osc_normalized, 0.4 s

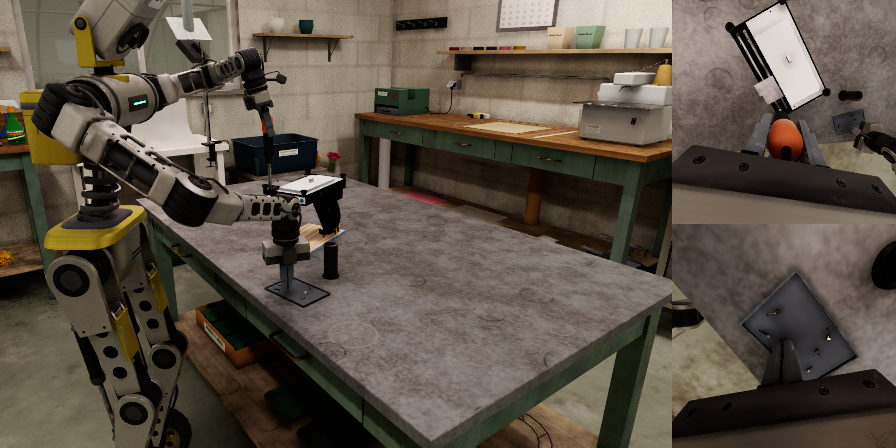R 452 -55 783, -1 1 -100, 95 33 0, 2. L 381 283 1126, 24 8 -97, 33 -94 0, 34. Base. Camera 567 -1196 1336, 1 95 -32, 100 -1 0

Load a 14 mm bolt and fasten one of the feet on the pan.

[-0.042, 0.031, 0.161, 0.327, 0.099, -0.078, 1.00, 0.006, -0.014, 0.212, 0.000, 0.000, 0.000, 0.56, 0.000, 0.000, 0.000]
